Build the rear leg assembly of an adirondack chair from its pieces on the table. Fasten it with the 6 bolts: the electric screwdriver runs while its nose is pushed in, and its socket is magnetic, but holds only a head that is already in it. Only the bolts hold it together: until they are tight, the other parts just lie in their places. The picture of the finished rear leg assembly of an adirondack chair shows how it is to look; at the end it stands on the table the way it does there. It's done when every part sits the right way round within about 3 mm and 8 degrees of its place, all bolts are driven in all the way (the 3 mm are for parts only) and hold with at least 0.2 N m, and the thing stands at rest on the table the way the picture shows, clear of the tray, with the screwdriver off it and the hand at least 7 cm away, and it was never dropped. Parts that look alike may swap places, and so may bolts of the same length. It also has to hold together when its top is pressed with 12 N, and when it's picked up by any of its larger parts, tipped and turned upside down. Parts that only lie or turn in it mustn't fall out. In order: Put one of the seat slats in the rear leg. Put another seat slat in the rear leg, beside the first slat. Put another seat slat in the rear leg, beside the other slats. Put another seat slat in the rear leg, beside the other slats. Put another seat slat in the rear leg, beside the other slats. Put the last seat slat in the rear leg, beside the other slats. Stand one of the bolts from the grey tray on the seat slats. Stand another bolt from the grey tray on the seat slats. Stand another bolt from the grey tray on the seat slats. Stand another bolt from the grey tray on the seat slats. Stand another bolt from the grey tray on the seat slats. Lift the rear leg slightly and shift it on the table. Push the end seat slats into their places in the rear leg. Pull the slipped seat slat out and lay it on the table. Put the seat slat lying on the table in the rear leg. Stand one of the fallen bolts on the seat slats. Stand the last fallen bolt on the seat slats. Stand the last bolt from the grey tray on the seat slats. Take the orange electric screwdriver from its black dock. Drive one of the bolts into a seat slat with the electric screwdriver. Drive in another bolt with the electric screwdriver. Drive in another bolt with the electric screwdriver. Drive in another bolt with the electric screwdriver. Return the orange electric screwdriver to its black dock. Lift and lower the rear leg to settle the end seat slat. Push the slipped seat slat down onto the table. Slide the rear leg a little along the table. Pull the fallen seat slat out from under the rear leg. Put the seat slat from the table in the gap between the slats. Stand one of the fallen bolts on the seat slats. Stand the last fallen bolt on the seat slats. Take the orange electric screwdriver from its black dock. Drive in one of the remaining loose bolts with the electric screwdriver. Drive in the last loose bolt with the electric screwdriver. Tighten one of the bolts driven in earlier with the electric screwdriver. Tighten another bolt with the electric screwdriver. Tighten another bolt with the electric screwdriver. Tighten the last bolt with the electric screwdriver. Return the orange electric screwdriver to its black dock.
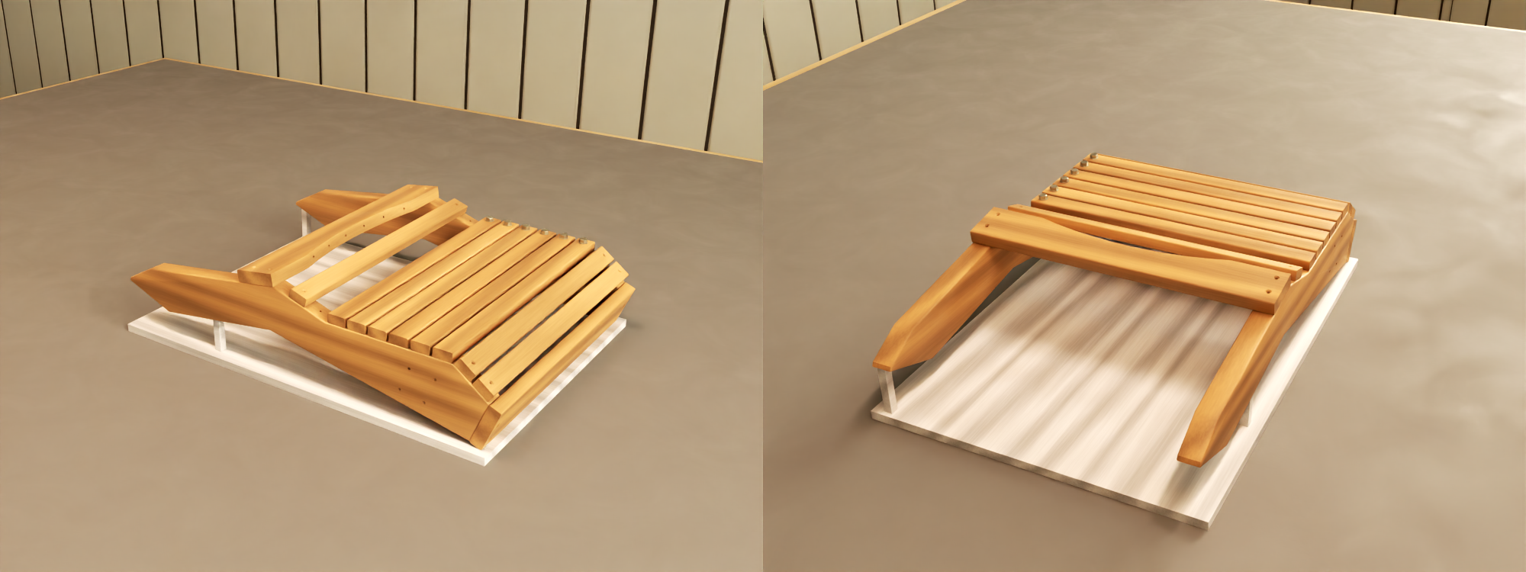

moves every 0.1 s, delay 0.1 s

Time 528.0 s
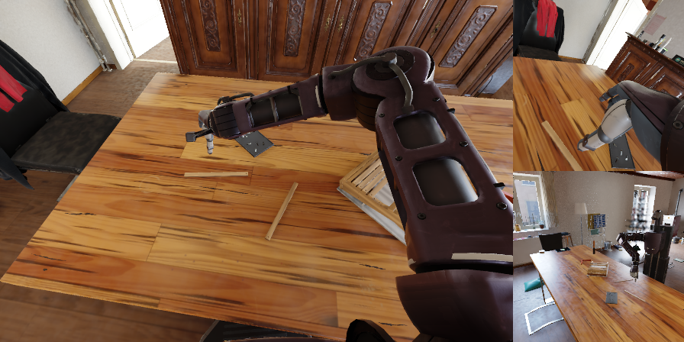C554 R468609358473595511464479591053t513495604i513584605m505537563r492534555l482533550e549544315 E496553

B506528493
B504521494
B503514496
B502507498
